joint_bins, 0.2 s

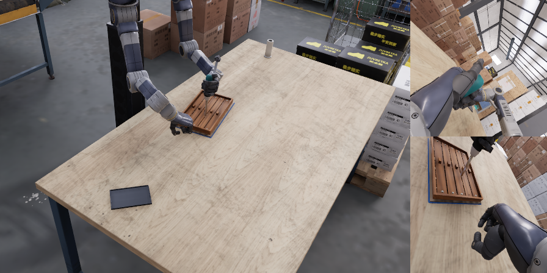R joints 32 40 1 61 37 -101 -87, 519 -358 62, 0 0 -100, 48 88 0, 4, tips 18 33 106, 18 61 108, 6 44 75, -10 40 66, -21 39 60. L joints -18 20 -12 65 123 -45 -20, 478 -174 218, -29 -92 27, -96 27 -10, 0, tips 65 -96 78, 21 -38 82, 5 -30 70, -11 -28 65, -29 -46 75. Torso joints 576. Base. Camera 1277 -1450 1115, -40 68 -62, 83 55 7

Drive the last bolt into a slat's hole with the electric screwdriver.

128 128 128 128 128 128 128 11 128 128 128 128 128 128 128 128 128 128 128 128 128 128 128 127 128 128 126 129 128 126 0 128 128 128 128 128 128 128 128 128 128 128 128 128 128 128 128 128 128 128
